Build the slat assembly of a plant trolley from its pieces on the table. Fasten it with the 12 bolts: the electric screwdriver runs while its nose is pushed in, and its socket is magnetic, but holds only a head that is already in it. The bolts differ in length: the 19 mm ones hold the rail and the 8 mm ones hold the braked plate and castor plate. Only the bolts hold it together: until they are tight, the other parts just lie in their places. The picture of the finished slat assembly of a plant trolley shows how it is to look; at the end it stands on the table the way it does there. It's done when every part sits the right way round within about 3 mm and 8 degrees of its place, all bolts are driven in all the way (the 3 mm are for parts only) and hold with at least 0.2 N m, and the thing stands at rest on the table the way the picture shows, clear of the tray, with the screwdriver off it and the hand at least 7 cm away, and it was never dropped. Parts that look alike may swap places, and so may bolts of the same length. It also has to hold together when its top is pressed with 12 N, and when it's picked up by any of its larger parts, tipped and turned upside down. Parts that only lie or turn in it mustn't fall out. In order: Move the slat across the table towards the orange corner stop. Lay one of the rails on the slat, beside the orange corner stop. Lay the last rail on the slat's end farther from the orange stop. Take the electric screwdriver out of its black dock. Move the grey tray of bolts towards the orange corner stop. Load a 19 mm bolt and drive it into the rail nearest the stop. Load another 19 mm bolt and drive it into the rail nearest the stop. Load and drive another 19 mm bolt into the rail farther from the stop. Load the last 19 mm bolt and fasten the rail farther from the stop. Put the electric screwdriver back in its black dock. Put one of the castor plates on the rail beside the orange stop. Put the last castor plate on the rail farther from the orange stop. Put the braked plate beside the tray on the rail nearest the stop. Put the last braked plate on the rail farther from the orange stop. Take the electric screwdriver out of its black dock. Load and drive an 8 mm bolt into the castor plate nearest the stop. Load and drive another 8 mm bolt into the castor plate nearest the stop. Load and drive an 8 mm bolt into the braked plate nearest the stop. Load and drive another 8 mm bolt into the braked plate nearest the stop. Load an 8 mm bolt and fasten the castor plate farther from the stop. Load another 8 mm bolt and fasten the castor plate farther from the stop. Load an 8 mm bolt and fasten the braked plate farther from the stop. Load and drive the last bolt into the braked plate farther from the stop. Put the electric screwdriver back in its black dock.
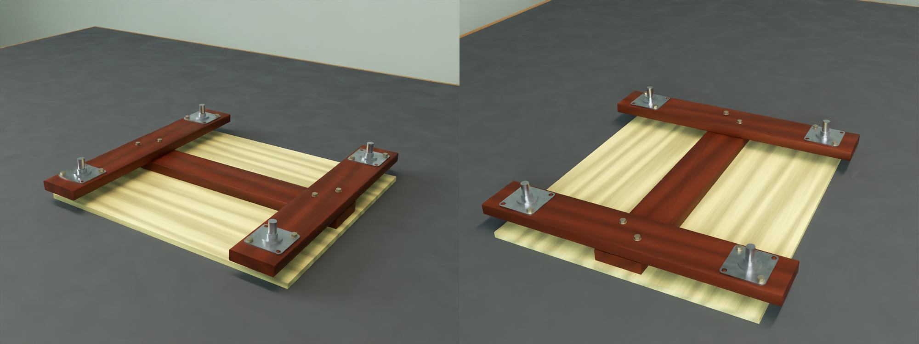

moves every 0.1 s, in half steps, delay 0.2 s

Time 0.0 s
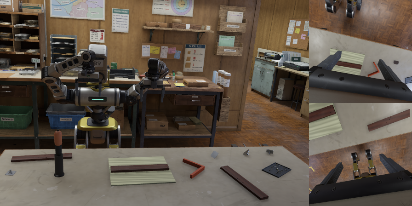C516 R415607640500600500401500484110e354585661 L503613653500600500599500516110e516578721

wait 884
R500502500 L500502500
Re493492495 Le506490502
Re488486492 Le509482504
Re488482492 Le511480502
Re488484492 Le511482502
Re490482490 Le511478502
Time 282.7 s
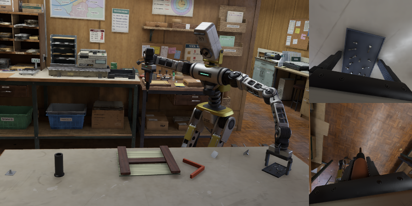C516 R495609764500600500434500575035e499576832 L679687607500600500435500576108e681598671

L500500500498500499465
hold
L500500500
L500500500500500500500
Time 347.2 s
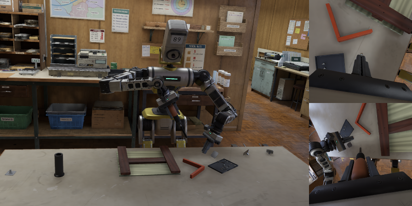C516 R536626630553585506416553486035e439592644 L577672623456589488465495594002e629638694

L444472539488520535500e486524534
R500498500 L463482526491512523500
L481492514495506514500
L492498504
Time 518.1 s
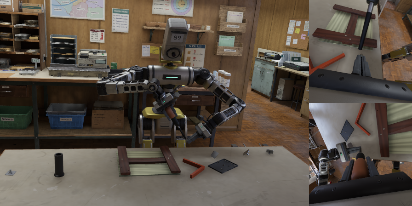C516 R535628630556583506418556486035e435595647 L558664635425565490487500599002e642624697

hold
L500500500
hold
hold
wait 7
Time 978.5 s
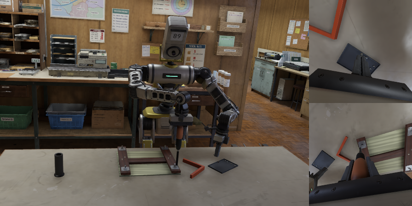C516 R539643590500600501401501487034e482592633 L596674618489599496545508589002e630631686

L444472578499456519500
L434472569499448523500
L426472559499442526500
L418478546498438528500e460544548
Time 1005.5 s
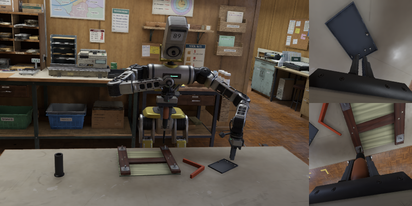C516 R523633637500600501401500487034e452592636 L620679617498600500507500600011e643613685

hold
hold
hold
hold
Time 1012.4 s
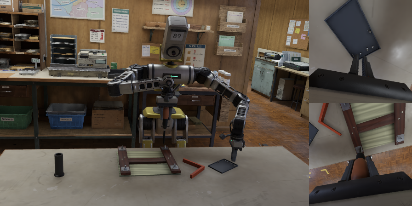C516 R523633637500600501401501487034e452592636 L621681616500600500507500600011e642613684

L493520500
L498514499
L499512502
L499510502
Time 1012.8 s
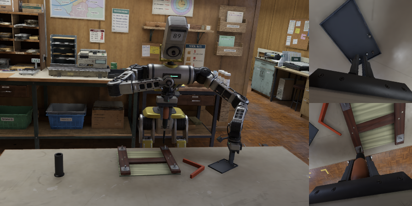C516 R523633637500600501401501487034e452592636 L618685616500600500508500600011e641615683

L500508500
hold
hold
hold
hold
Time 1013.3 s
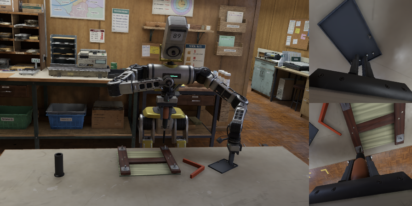C516 R523633637501600501401501487034e452592636 L618686616500600500508500600011e640616683

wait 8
L501506498500500500489
hold
hold
hold
L500504500
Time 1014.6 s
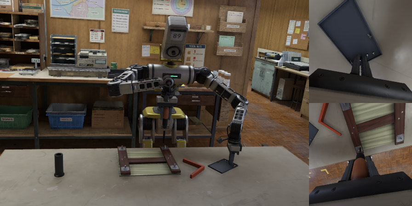C516 R523633637501600501401501487034e452592636 L618686616500600500508500600006e640616683

L500498500
L495494497
L487490494
L481492492
L480500491
L483506493
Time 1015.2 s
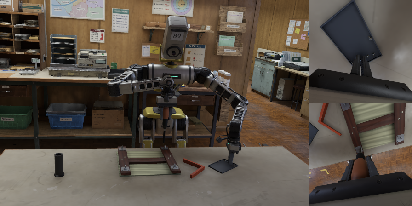C516 R523633637500600501401501487034e452592636 L616685615500600500508500600006e640616683

L491506496
L497504498500500500514
L500504500500500500505
hold
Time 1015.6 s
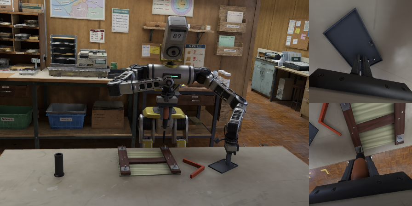C516 R523633637500600501401501487034e452592636 L613686614500600500508500600006e638616681

hold
L502496501
L504490501
L511482498
L518476498
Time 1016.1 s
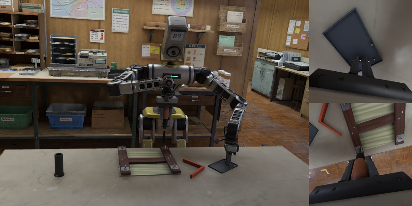C516 R523633637500600501401501487034e452592636 L613686614500600500508500600011e638617681

L523474499
L523480499
L518488498
hold
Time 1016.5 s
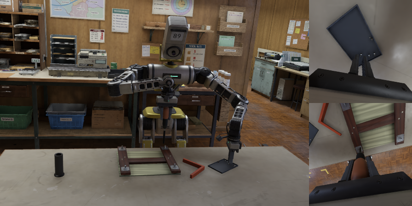C516 R523633637500600501401501487034e452592636 L617682614500600500508500600011e640614681

hold
hold
hold
hold
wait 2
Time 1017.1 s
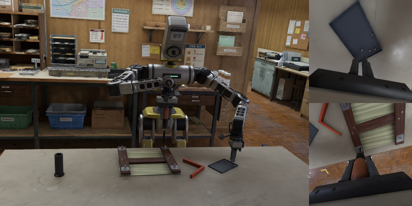C516 R523633637500600501401501487034e452592636 L619680614500600500508500600011e641613682

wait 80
R500502500 L500502500500502500500
R502508501 L497506501500504500500
R500516500 L494514501500506500500
R498524499 L492520502500506500500
R497528498 L494522501500506500500
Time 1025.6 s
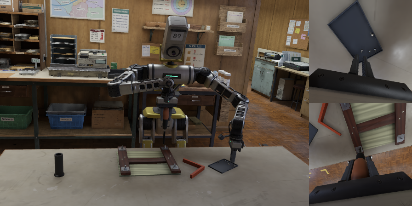C516 R524635637501600501401501487034e452593636 L619681614500600500510500600011e641614682

R497524501 L499518502
R498514499 L502514501
R499508502 L500512500
R499506502 L498510499
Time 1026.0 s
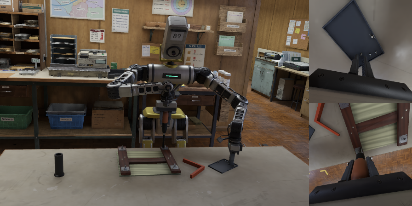C516 R523640637501600501401501487034e452596637 L618685614500600500513500599011e639615681

L498508499
R500506500
hold
hold
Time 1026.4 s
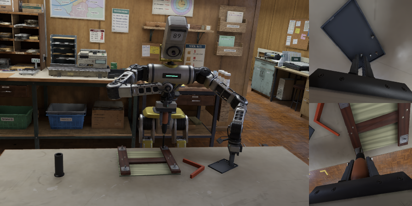C516 R523641637501600500401501487034e451596637 L618686614500600500513500599011e639616681

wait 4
R500500500
R501496503
hold
R502500501
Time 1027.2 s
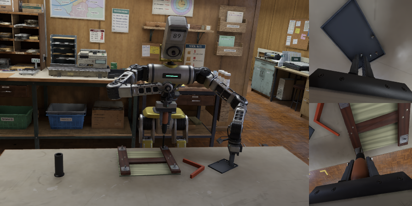C516 R523641637501600500401501487034e451596637 L618686614500600500513500599011e639616681

R501502498
R501506498
hold
hold
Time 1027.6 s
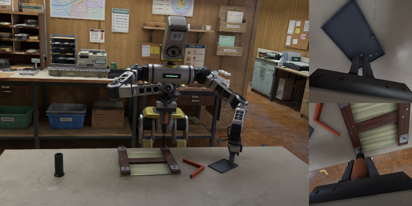C516 R523641637500600501401500487034e452596637 L618686614500600500513500599011e639616681

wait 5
R501500498
R503496499
hold
R501500498
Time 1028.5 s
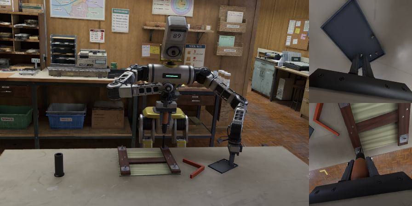C516 R523641637500600501401500487034e452596637 L618686614500600500513500599011e639616681

R499502497
R498506499
hold
hold
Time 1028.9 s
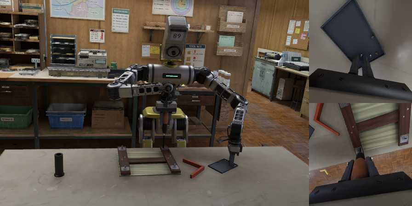C516 R523641637501600501401501487034e452596637 L618686614500600500513500599011e639616681

R501504498
hold
hold
hold
hold
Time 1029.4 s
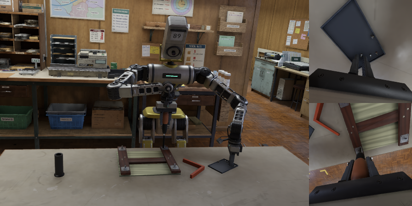C516 R523641637500600501401501487034e452597637 L618686614500600500513500599011e639616681

R498500499
R497496498
hold
R501500498
R501502498
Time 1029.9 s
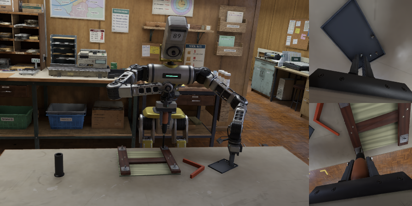C516 R523641637501600501401501487034e451596637 L618686614500600500513500599011e639616681

R500506500
R500506500
hold
hold
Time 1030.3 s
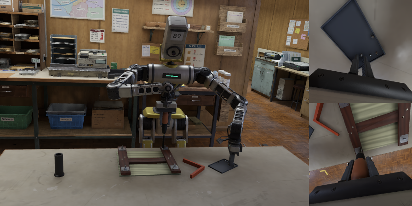C516 R523641637500600501401501487034e451596637 L618686614500600500513500599011e639616681

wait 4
R503500499
R503496499
R503500499
R501502498 L500506500
R500504500
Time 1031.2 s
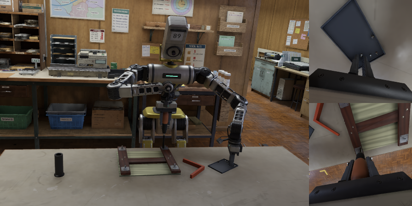C516 R523641637500600501401500487034e452596637 L618686614500600500513500599011e639616681

R500504500
hold
hold
hold
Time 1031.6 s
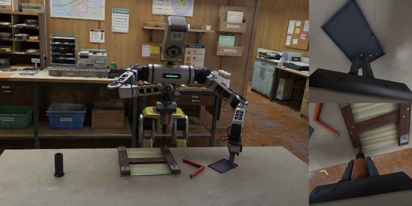C516 R523642637500600501401501487034e452597637 L618686614500600500513500599011e639616681

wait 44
L500506500500500500489
R501500498
R501504498
R500508500 L499502502
R500510500 L496494502
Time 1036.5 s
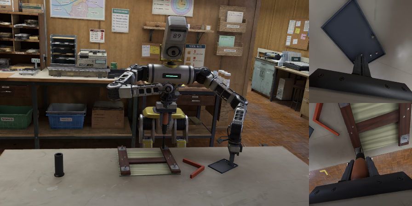C516 R523642637500600501401501487034e452597637 L618686614500600500513500599001e639616681

R500512500 L486482503499500504500
R501510498 L473472504499498509500
L451474508500496514500
R502508501 L429478512501496520500
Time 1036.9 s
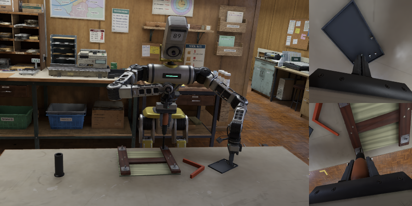C516 R523643637500600501401500487034e452597637 L617685614499600500513501599002e639615681

L411486514501494523500
R500508500 L399490516501494527500
L394490517501494530500
L393486519501492530500
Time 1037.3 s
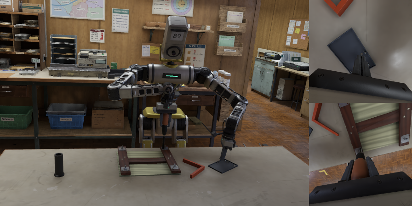C516 R523643637500600501401500487034e452597637 L603680617486599499510502600002e639616682

L394484517501492527500
R500508500 L393486514501492527500
L392488513500494529500
R500510500 L393486512500494529500e470536499
